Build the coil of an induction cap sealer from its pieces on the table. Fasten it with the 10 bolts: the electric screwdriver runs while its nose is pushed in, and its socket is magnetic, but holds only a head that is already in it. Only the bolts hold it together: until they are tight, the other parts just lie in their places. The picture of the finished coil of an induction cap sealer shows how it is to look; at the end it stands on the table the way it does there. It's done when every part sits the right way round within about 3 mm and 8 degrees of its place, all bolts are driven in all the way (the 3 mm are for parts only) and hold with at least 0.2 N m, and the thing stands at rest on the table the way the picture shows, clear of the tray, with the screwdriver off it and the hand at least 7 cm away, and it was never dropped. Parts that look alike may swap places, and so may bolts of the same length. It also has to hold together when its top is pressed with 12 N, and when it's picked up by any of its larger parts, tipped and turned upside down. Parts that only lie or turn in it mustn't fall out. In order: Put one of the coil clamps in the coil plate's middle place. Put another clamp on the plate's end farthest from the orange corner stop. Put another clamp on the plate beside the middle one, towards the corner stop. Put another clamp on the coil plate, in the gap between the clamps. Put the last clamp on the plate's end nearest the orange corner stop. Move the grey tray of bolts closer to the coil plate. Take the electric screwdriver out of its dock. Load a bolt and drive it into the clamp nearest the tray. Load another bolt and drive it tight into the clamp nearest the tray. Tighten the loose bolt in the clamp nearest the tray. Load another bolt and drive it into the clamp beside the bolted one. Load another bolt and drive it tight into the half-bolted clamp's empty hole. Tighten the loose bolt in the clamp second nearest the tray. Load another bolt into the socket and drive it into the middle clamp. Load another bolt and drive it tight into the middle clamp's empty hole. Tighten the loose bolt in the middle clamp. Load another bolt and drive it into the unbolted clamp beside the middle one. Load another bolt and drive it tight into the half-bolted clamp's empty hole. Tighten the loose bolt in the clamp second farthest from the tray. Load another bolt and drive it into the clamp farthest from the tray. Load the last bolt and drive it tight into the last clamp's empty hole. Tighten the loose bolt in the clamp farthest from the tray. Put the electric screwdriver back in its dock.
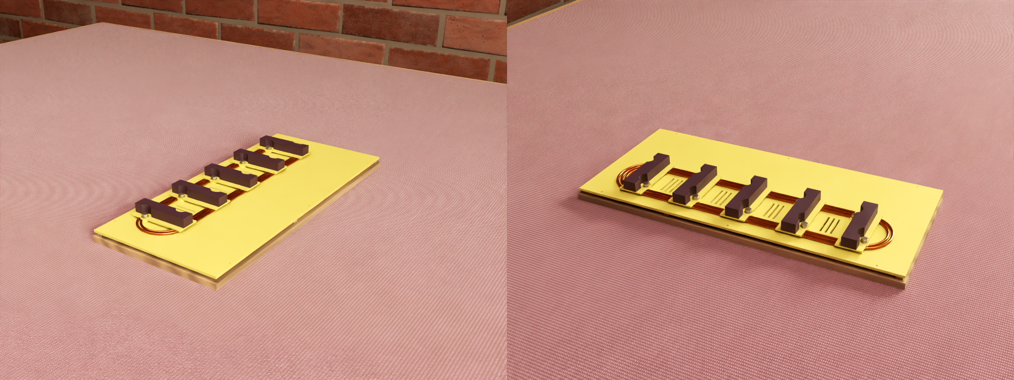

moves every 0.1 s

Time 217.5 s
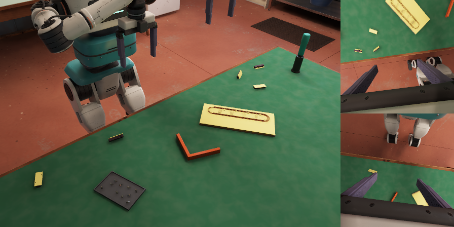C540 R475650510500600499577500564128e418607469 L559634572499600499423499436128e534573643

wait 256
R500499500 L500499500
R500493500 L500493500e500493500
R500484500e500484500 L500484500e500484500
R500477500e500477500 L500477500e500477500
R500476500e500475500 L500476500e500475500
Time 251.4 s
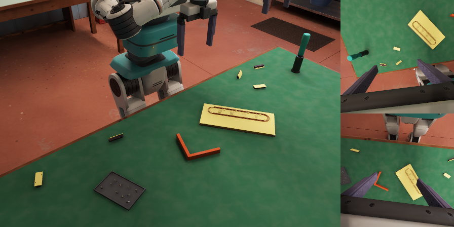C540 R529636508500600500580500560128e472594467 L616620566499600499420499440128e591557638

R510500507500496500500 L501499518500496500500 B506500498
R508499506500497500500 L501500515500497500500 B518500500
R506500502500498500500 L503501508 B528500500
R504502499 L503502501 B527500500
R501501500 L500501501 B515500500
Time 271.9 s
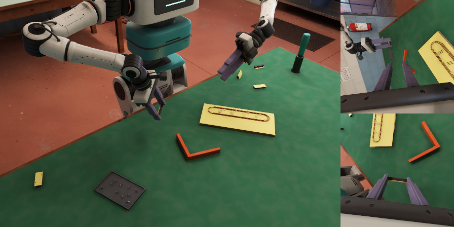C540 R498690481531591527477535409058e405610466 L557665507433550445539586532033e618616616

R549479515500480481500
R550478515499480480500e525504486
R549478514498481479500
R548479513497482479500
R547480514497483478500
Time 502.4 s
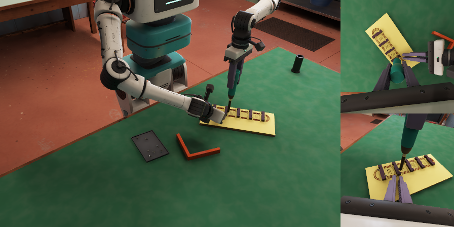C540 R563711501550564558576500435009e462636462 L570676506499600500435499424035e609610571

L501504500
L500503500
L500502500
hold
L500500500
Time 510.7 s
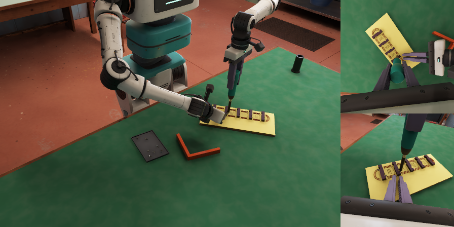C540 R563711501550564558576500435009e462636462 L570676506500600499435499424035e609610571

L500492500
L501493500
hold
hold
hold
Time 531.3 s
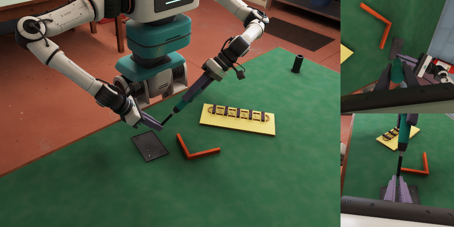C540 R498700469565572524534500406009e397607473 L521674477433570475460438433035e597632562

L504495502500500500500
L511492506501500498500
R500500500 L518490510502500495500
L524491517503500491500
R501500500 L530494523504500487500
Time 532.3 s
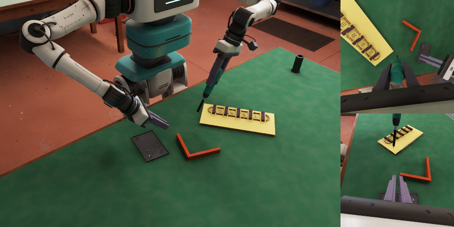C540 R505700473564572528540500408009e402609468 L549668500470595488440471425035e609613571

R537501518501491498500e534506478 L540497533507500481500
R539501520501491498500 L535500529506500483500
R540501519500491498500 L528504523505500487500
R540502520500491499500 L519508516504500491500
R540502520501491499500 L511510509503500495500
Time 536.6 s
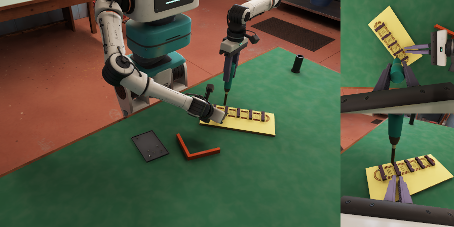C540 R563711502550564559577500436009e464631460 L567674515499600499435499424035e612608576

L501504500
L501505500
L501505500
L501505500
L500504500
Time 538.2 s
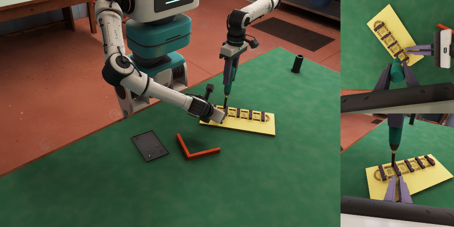C540 R563711502550564559577500436009e464631460 L567678515499600499435499424035e612610576

L500501500
L500502500
hold
L500501499
hold
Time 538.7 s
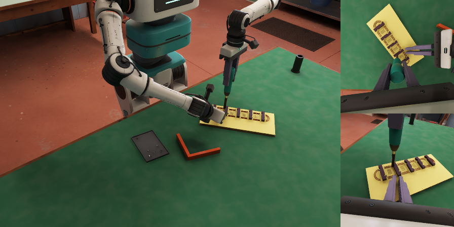C540 R563711502550564559577500436009e464631460 L567678515500600499435499424035e612610576

L501501499
L501501498
hold
hold
L500501500
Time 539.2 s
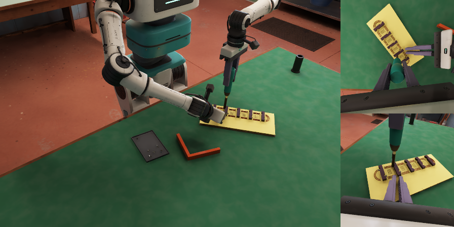C540 R563711502550564559577500436009e464631460 L567678514499600500435500424035e612610576

L500501501
hold
L500501500
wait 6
L500502500
L500503500
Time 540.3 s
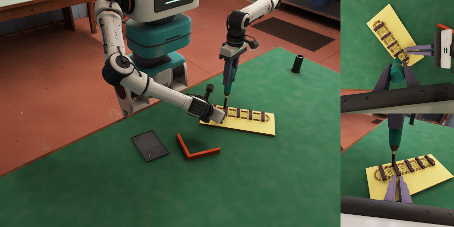C540 R563711502550564559577500436009e464631460 L567678515500600499435499424035e612610576

L500504500
L500504500
L500504500
L500504500
L500504500
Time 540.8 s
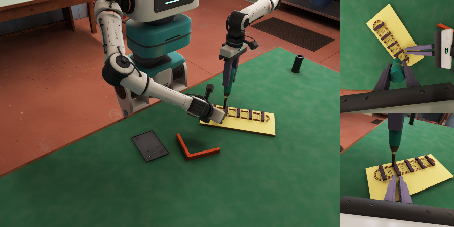C540 R563711502550564559577500436009e464631460 L567679515500600499435499424035e612611576

hold
L500504500
hold
L501504500
hold
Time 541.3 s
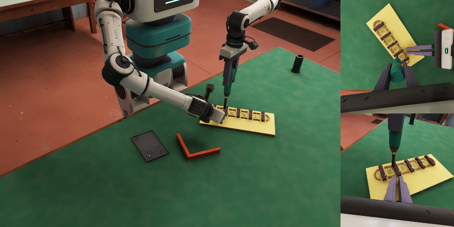C540 R563711502550564559577500436009e464631460 L567679515500600499435499424035e612611576

hold
L500504500
hold
L500504500
hold
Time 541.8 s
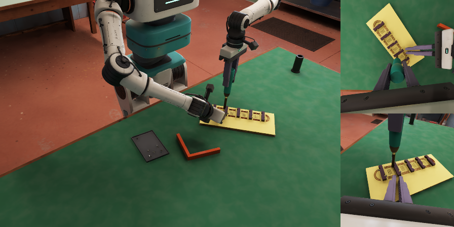C540 R563711502550564559577500436009e464631460 L567679515500600499435499424035e612611576

L500504500
hold
L500504500
hold
L500504500
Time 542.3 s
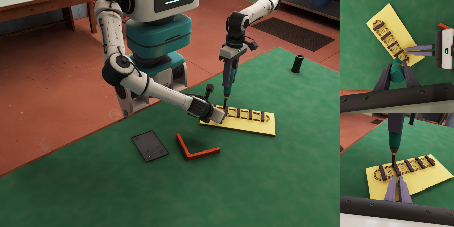C540 R563711502550564559577500436009e464631460 L567680515500600499435499424035e612611576

hold
L500504500
hold
L500504500
hold
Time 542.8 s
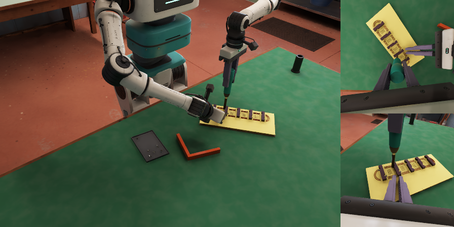C540 R563711502550564559577500436009e464631460 L567680515500600499435499424035e612611576

hold
hold
hold
hold
hold
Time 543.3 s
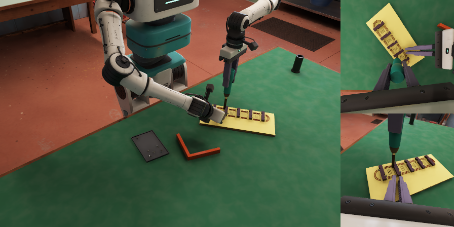C540 R563711502550564559577500436009e464631460 L567680515500600499435499424035e612611576

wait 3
L500503500
L500501500
L500499500
L500498500
L500497500
L500495500
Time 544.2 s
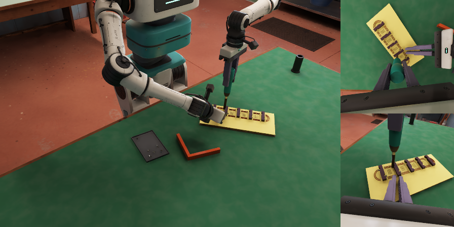C540 R563711502550564559577500436009e464631460 L567679515500600499435499424035e612611576

L499492500
L499490499
L501491496
L503493492
L504495488
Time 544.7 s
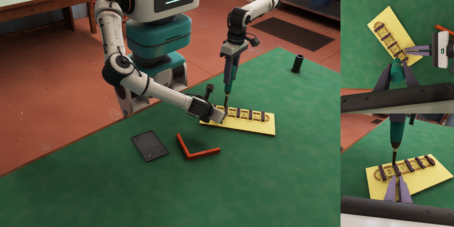C540 R563711502550564559577500436009e464631460 L568675513499600499435499424035e611609575

L504497485
L505498485
L504500487
L503501492
L502501496
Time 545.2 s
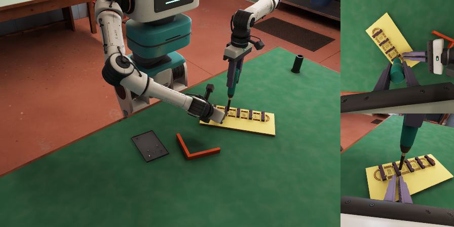C540 R563711502550564559577500436009e464631460 L570675506499600499435499424035e609609571

hold
hold
hold
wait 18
L501501500
L501503500
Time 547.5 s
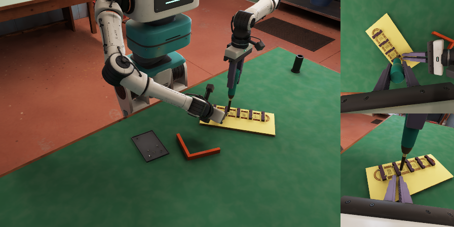C540 R563711502550564559577500436009e464631460 L570676506499600499435499424035e609609571

L501505500
L500504500
L499503500
L499502500
L500502500
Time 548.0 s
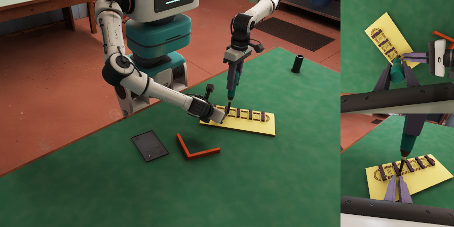C540 R563711502550564559577500436009e464631460 L570678506499600499435499424035e609610571

L500501500
L500501500
hold
hold
hold
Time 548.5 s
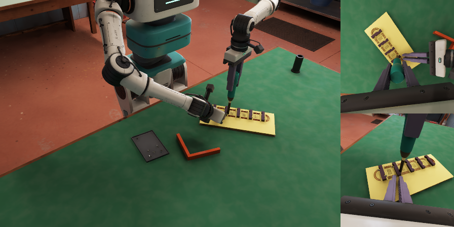C540 R563711502550564559577500436009e464631460 L570678506500600499435499424035e609610571

hold
hold
hold
hold
hold
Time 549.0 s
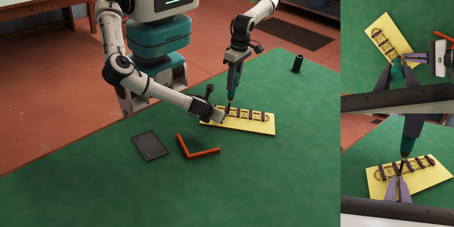C540 R563711502550564559577500436009e464631460 L570678506500600499435499424035e609610571

L500500500
L500501499
L500503499
L500504500
L500505500
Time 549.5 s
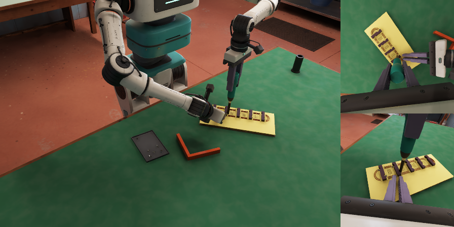C540 R563711502550564559577500436009e464631460 L570679506500600499435499424035e609611571

L501505500
L501505500
hold
hold
L500504500
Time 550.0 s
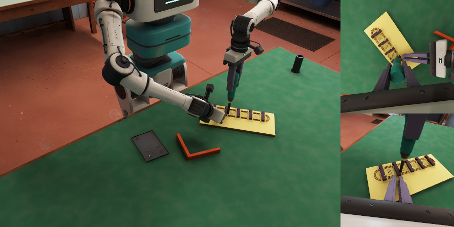C540 R563711502550564559577500436009e464631460 L570679506499600499435499424035e609611571

hold
L500505500
hold
hold
hold
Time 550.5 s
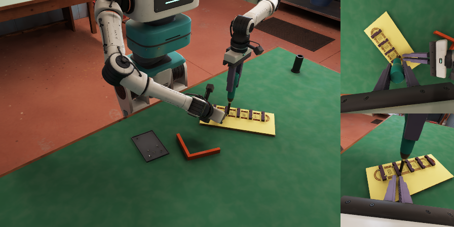C540 R563711502550564559577500436009e464631460 L570680506500600499435499424035e609611571

L500505500
hold
hold
hold
L500505500
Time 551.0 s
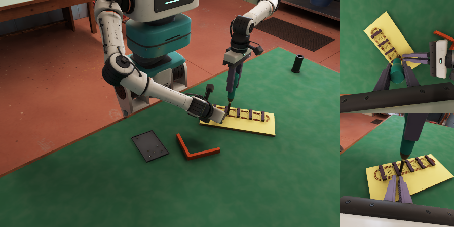C540 R563711502550564559577500436009e464631460 L570680506500600499435499424035e609611571

L501505500
hold
hold
hold
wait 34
L500504500
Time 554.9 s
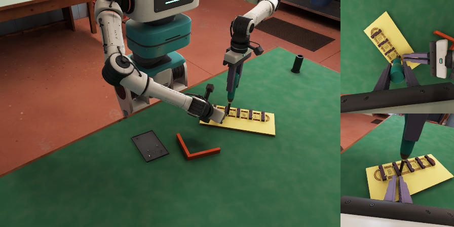C540 R563711502550564559577500436009e464631460 L570680506500600499435499424035e609611571

hold
L500502500
L500501500
L500499500
L500497500
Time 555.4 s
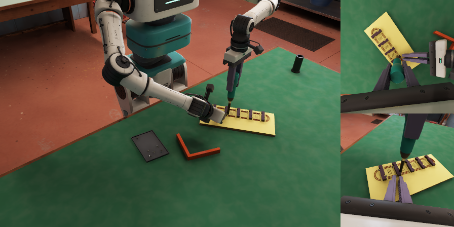C540 R563711502550564559577500436009e464631460 L570679506500600499435499424035e609611571

L500495500
L501491500
R498503499499500501500 L501487500
R497500499 L501484500
R496496497497500503500 L500480499
